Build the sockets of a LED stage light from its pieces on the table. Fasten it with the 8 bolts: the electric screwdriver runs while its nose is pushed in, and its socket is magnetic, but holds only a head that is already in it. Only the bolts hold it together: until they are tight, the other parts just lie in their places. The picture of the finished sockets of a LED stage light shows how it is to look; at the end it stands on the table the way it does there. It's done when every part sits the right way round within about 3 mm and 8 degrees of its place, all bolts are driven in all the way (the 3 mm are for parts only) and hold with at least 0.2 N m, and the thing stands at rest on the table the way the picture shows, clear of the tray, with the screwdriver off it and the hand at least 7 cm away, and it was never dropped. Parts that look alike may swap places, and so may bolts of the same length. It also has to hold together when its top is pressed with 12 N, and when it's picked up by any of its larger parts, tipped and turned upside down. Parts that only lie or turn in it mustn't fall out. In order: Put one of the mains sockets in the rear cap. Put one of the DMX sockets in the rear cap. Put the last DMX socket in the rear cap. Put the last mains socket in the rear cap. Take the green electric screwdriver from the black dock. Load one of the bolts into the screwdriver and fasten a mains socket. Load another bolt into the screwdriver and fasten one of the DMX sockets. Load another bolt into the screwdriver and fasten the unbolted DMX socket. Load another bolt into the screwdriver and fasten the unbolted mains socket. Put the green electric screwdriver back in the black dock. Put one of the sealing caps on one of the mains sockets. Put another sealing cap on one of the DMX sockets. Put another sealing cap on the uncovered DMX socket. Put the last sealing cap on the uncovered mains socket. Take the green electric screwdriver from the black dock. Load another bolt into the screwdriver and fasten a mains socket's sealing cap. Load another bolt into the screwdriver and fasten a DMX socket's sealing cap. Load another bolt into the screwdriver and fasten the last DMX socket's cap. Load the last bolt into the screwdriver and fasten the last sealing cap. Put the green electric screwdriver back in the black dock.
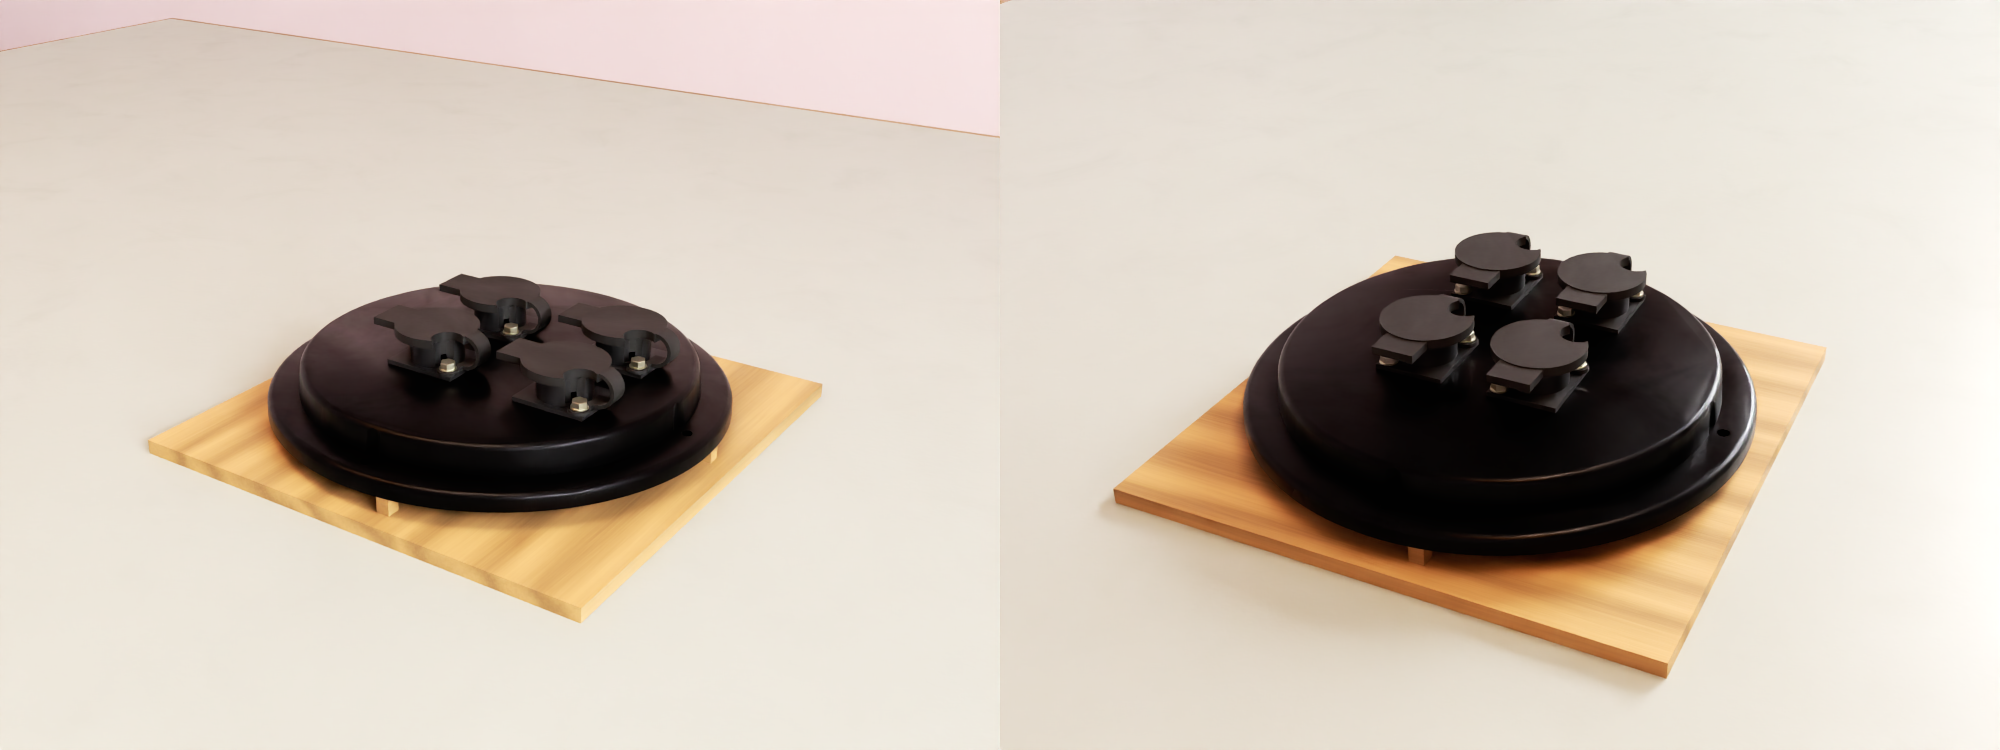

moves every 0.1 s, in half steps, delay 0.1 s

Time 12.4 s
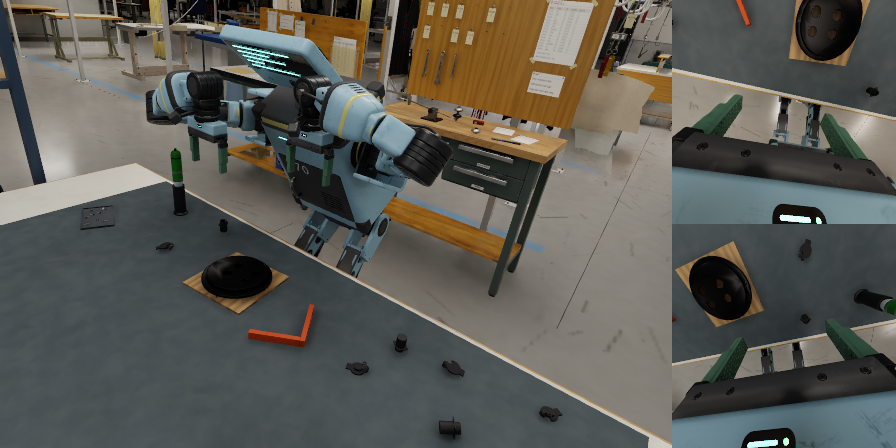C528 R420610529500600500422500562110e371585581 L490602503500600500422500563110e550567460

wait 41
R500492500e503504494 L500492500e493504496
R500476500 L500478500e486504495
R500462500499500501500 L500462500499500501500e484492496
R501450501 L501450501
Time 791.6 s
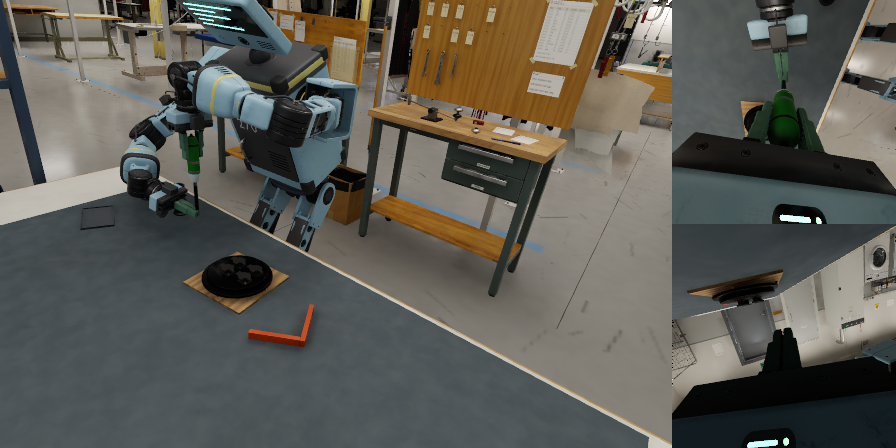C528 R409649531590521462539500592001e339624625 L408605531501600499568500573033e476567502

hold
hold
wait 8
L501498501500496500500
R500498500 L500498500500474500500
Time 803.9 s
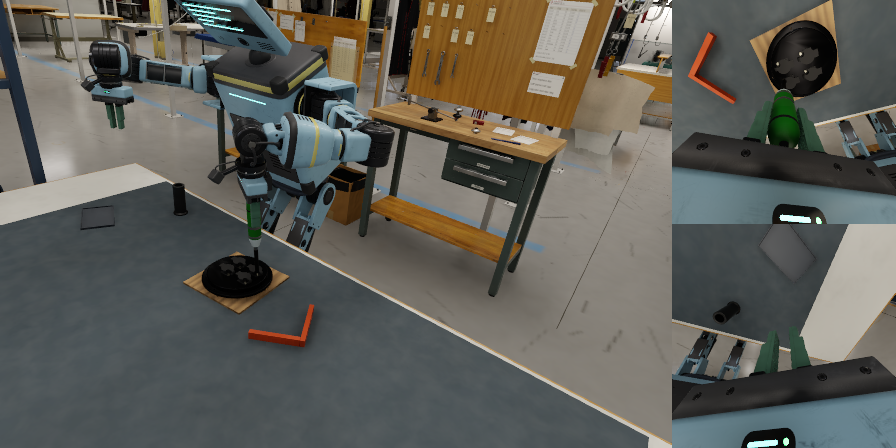C528 R331606587500600500401500514016e315572659 L459623478503600509462493592033e528576503

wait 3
L497498500
hold
L499498499
hold
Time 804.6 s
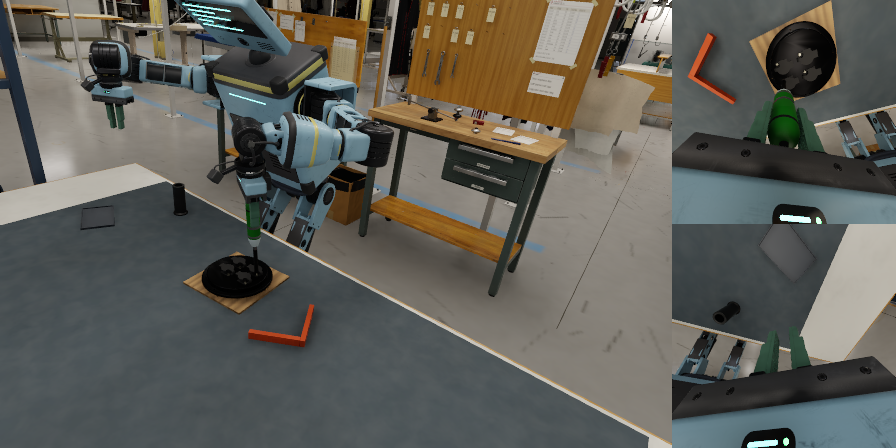C528 R332606587500600500401500514016e315572659 L459623478503600509462493592033e528576503

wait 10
L500500500
L500502500
L500504500
L500504500
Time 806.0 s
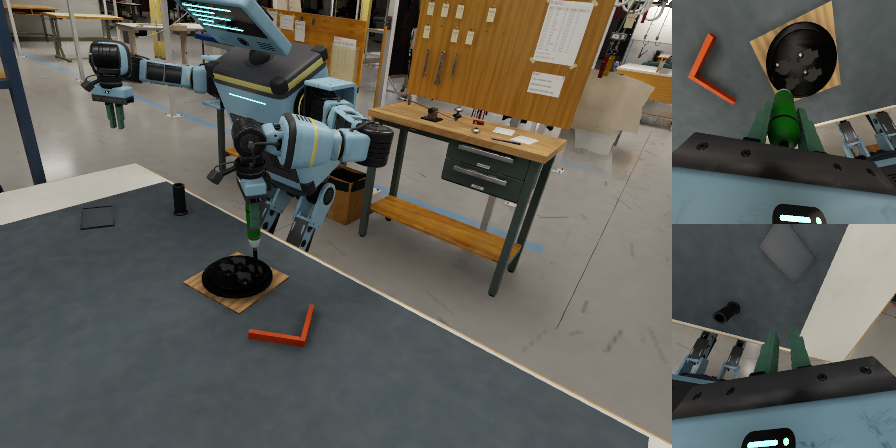C528 R332606587500600500401500514016e315572659 L459624478503600509462493592033e528576503

L500502500
L500502500
L500504500
L500504500
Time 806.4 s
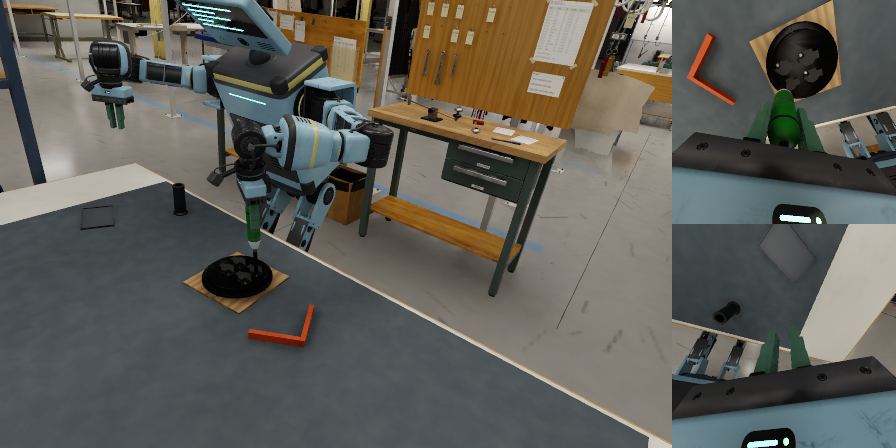C528 R332606587500600500401500514016e315572659 L459625478503600509462493592033e528576503

L500498500
hold
hold
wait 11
L500498503
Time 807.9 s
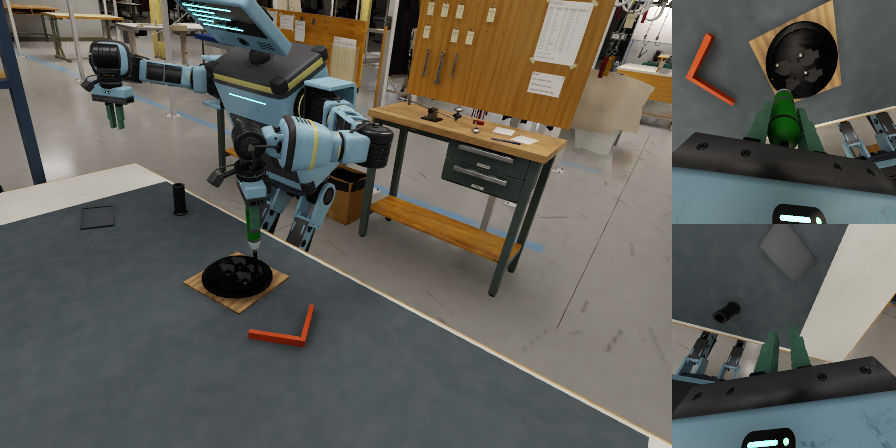C528 R332606587500600500401500514016e315572659 L459625478503600509462493592033e528576503

L502498507494500500500
L503496511493500502500
L503498511493500502500
L502498510493500502500
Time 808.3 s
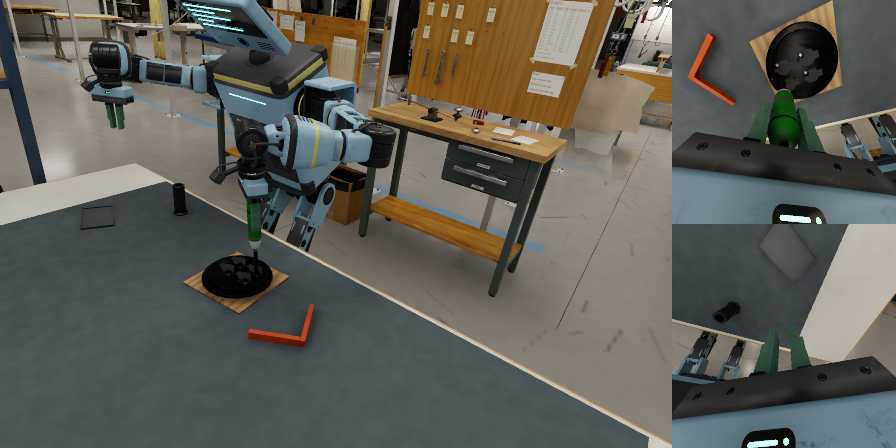C528 R332606587500600500401500514016e315572659 L459625480502600504462497592033e530576504

L498498509493500502500
L495498506494500500500
hold
L500498500
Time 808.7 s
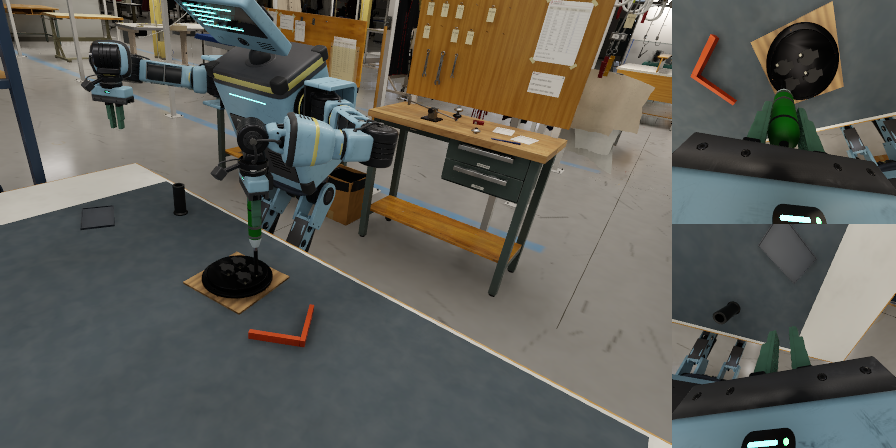C528 R332606587500600500401500514016e315572659 L459625481502600501462500592033e531576504

L507498501
L510498504
hold
L501500501
